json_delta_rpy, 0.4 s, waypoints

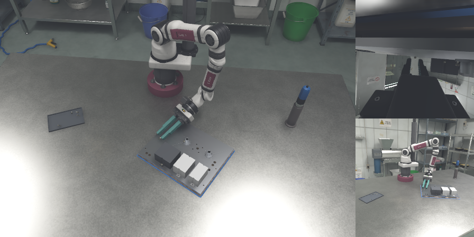R 323 30 35, 64 -66 -38, 72 70 0, 19. Camera 1034 167 965, -65 -7 -76, -10 99 0

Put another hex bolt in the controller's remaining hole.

{"arm": {"position": {"x": 4.0, "y": -2.1, "z": -6.7}}}
